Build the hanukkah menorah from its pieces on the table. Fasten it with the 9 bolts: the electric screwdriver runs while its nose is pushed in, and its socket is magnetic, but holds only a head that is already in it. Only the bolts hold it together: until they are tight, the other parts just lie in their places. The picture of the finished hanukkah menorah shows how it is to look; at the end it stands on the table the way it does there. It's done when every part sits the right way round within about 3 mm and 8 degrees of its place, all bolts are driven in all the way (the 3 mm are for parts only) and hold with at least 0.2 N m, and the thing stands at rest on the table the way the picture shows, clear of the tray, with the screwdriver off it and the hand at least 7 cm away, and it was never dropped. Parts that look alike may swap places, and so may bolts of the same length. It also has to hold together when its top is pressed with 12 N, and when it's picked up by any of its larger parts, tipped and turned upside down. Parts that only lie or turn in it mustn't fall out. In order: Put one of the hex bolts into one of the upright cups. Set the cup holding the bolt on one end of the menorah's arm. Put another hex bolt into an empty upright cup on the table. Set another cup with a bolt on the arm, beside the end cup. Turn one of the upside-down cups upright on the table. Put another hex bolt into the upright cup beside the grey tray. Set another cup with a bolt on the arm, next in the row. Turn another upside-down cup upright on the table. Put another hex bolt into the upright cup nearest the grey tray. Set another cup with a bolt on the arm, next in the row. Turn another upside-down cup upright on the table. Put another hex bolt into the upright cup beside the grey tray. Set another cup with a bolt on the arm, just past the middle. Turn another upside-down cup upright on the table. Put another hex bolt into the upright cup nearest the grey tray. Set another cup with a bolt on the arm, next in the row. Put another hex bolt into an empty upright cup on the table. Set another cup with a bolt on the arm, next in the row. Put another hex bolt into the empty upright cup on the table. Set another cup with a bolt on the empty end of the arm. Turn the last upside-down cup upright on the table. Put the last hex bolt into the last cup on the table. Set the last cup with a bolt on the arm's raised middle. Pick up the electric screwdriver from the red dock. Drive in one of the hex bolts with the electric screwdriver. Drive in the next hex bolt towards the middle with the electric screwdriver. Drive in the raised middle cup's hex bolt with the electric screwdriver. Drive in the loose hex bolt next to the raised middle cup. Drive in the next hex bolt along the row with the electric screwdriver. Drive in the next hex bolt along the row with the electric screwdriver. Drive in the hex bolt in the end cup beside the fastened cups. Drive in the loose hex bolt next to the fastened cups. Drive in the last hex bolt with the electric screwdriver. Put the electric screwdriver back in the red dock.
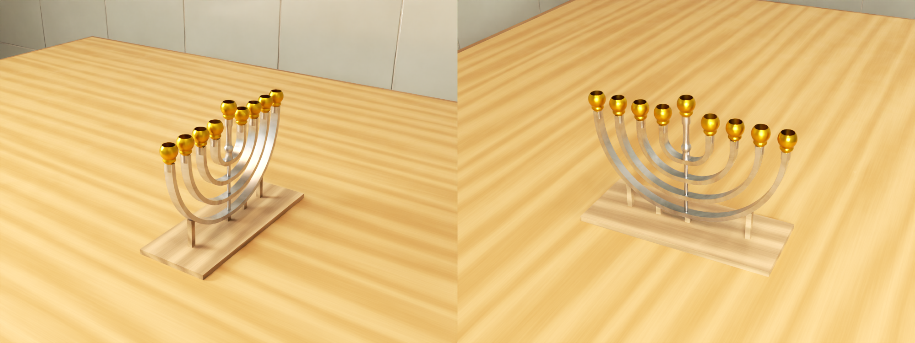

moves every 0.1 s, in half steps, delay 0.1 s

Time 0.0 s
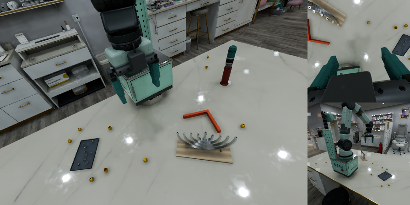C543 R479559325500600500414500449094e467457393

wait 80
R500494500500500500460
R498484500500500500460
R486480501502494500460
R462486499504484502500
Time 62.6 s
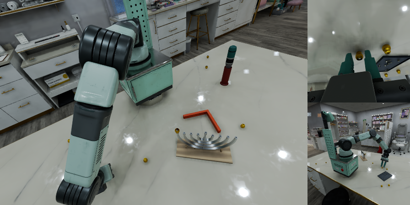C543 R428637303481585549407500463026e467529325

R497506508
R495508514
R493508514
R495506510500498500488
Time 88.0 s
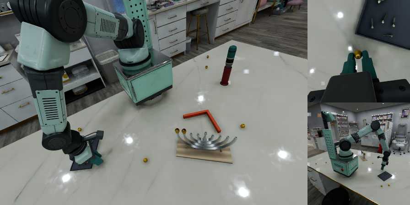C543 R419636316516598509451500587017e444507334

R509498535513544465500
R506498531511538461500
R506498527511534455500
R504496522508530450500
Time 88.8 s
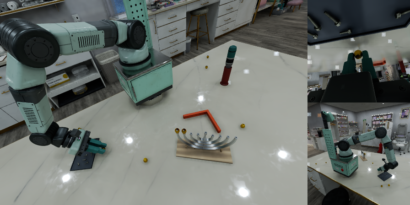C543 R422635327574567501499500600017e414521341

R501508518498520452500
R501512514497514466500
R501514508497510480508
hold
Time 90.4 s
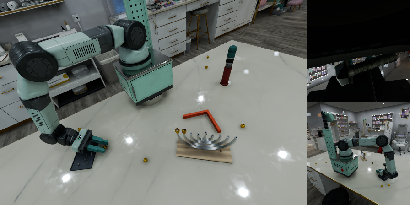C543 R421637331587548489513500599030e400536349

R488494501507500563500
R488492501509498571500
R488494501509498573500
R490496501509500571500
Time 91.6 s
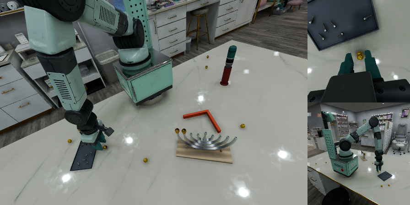C543 R417635331491600501512500599027e445498339

hold
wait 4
R500500500500500502500
R500502500501500508500
R500502500503498518500
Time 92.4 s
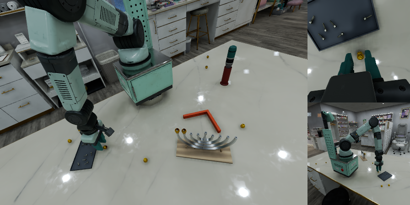C543 R417635331490599501512500599027e446498338

R502502502504496526500
R502500502504496532500
R500500500503498536500
R500500500503498536500
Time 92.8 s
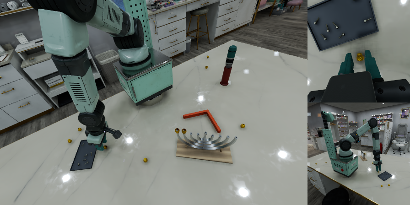C543 R417635332470595503510500600027e452499336

R502502500503496536500
R502502500503496536500
R502502500503496536500
R500500500501496536500
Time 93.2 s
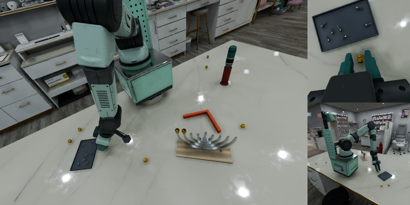C543 R417635331446584504508500600027e467506332

R500500500501496536500
R502504500502496532500
R502510500502498526500
R502514500503500518500
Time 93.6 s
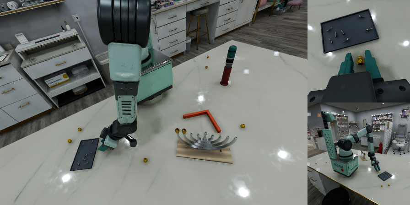C543 R417636332426567504505500600027e483518329

R502516500
R500514502500500502500
hold
R500502500500498500487
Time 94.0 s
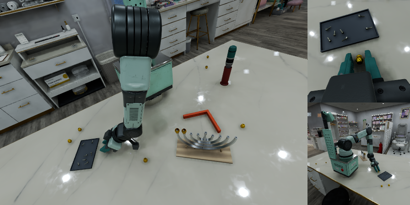C543 R417639332424565504505500600027e484522329

hold
R500500500500500500500
hold
hold
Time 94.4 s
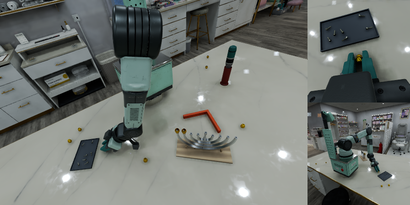C543 R417639332424564504505500600017e485522329

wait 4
Re528508506
R500498500498500494500
R500498498499500484500
R498496498498500468500
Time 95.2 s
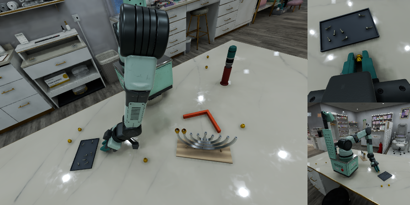C543 R417639332426567503505500600017e488523329

R498494500498500452500
R500494502498500440500e360412518
R502498502499500436500
R502500500497500436500
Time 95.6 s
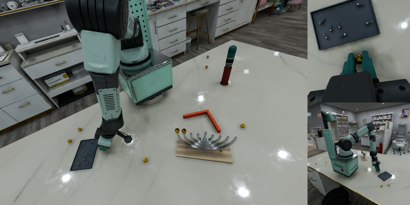C543 R417638332454589502504500600017e470509331

R500502500497500436500
R500502498497500436500
R500502498497500436500
R502504500497500438500
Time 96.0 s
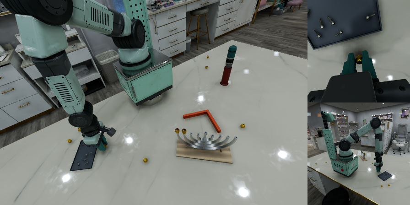C543 R418638332498600501504499600017e436500340

R500506500496500440500
R502506498496500452500
R502508498496500468500
R500508500499500482500
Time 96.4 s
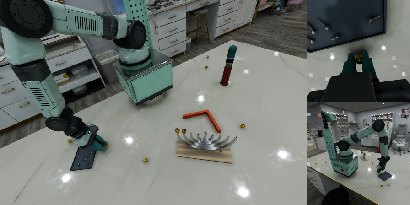C543 R418639332536593499504500600017e417505347

hold
R500502500500502498510
hold
hold
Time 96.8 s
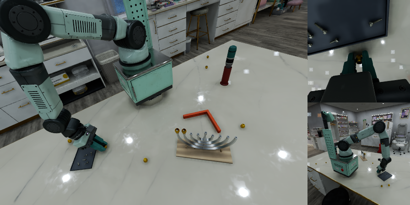C543 R418640332541591498505500600018e413508347

hold
hold
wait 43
R498494500
R496482498
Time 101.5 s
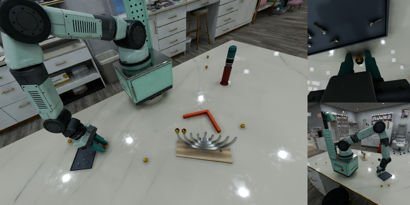C543 R418640332541591498505500600027e413508347

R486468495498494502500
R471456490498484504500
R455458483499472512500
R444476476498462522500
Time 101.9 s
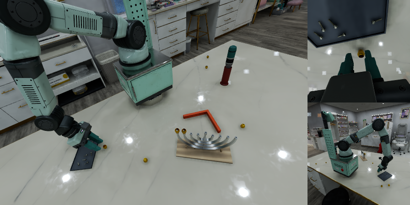C543 R414633330539592500497501600027e416504348

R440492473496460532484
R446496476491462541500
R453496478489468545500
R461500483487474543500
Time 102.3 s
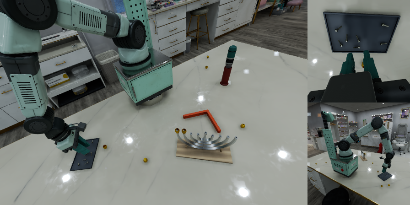C543 R402630325514599504469501595015e424501345

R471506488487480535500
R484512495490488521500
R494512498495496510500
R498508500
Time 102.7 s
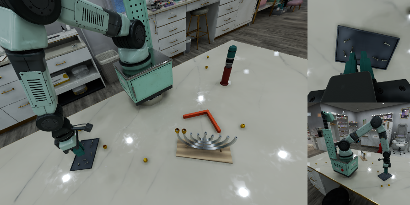C543 R397632323493600496458500591011e428498345

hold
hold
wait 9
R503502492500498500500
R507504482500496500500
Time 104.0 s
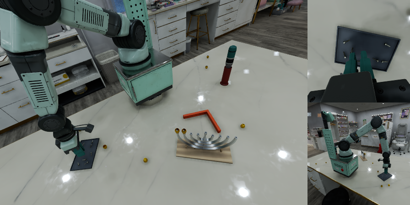C543 R397633323492600496458500591011e428499344

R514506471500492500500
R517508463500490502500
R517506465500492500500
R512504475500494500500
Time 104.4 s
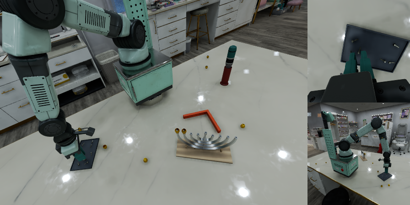C543 R399634318492600496454500589011e431501342

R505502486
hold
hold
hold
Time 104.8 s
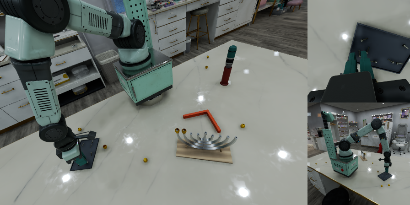C543 R401635314492600496451500587011e433503340

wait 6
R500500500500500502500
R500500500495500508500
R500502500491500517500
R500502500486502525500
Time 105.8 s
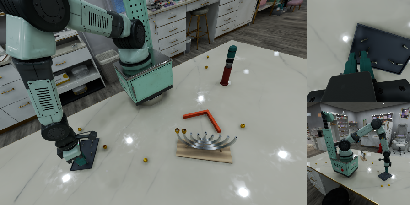C543 R401634314488599493451500587011e433502340

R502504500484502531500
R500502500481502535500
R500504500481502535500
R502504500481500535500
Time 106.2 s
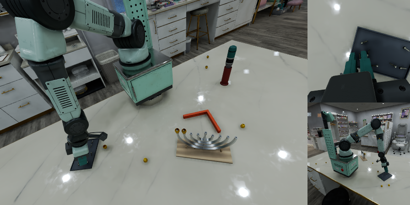C543 R401635314464591480453500588011e438503338

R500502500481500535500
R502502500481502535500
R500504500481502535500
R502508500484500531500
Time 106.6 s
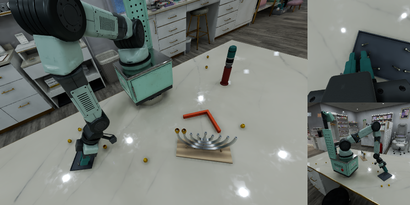C543 R401636314445578471453500588011e443508334

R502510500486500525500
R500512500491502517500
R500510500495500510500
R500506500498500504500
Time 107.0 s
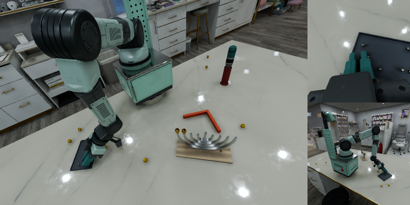C543 R401638314433566465454500589011e450518328

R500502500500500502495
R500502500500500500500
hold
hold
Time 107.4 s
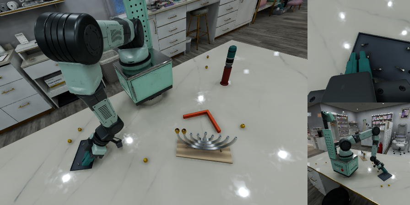C543 R401638314432565464454500589007e450519328

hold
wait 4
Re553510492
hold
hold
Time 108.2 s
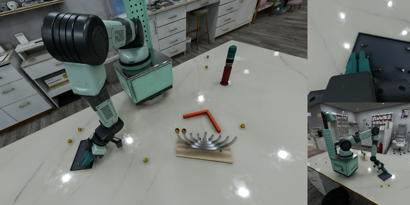C543 R401638314432564464453500588006e454520327

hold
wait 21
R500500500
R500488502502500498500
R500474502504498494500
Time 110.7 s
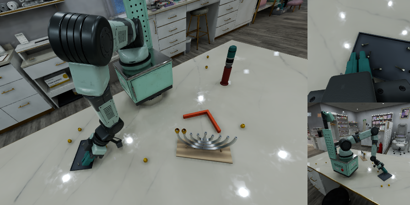C543 R401638314433565465454500589006e457521327

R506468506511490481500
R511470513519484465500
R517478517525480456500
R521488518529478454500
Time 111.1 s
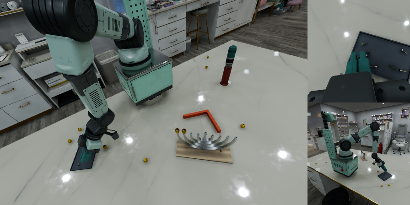C543 R403632316452581468445500584006e447503335

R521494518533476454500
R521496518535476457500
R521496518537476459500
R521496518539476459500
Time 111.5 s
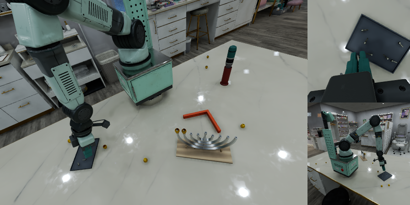C543 R407631320480596482433500574006e435495344

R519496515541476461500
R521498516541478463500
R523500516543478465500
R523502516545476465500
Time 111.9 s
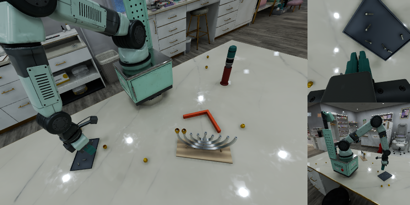C543 R412630323507599510422500562006e425496348

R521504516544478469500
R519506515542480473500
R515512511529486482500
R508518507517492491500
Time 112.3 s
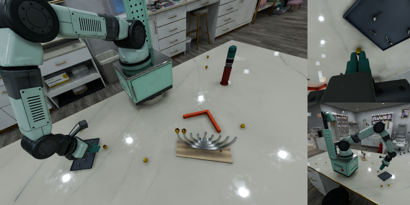C543 R415631326523588541413500549006e422508342

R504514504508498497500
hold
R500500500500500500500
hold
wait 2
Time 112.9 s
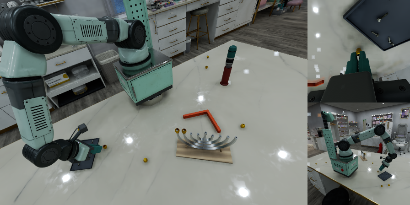C543 R416633327524585546412499547006e421514339

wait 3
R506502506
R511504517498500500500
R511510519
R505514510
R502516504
